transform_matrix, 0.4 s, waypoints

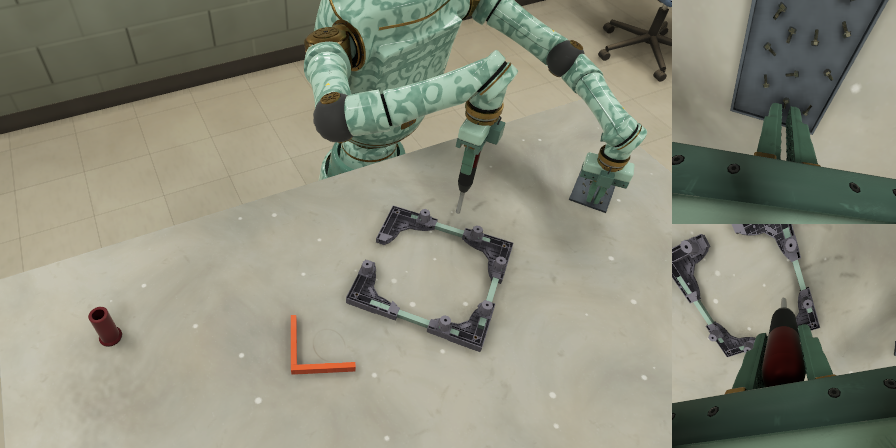R 521 -204 283, 0 0 -100, -34 94 0, 32. L 650 193 21, 0 -1 -100, 89 46 0, 7. Base. Camera 1022 -974 1086, -51 42 -75, 63 77 0
right matrix: -0.939 -0.343 0.000 0.521 -0.343 0.939 0.000 -0.204 0.000 0.000 -1.000 0.283; gripper: 0.032
left matrix: -0.463 0.887 0.004 0.650 0.887 0.463 -0.005 0.193 -0.007 0.001 -1.000 0.021; gripper: 0.007
base: 0.000 0.000 0.000

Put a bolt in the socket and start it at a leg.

right matrix: -0.939 -0.343 0.000 0.521 -0.343 0.939 0.000 -0.203 0.000 0.000 -1.000 0.284; gripper: 0.000
left matrix: -0.463 0.887 0.004 0.649 0.887 0.463 -0.006 0.194 -0.007 0.001 -1.000 0.012; gripper: 0.009
